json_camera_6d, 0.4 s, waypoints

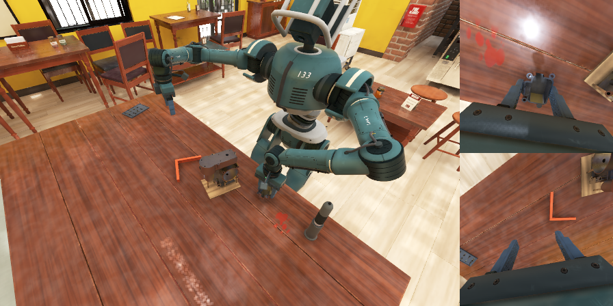R -263 -201 905, -1 72 70, 44 63 -64, 74. L 153 159 859, -3 71 70, -76 -47 45, 52. Base. Camera 766, 1 -72 -70
{"right": {"position": [-0.263, -0.201, 0.905], "rotation": [0.900, -0.299, 0.318, 0.436, 0.629, -0.643], "gripper": 0.074}, "left": {"position": [0.153, 0.159, 0.859], "rotation": [-0.652, 0.519, -0.553, -0.758, -0.472, 0.451], "gripper": 0.052}, "base": [0.000, 0.000, 0.000]}

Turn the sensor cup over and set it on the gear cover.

{"right": {"position": [-0.220, -0.186, 0.890], "rotation": [0.988, -0.153, 0.023, 0.112, 0.605, -0.788], "gripper": 0.074}, "left": {"position": [0.146, 0.082, 0.795], "rotation": [-0.539, 0.669, -0.512, -0.798, -0.601, 0.055], "gripper": 0.042}, "base": [0.000, 0.000, 0.000]}
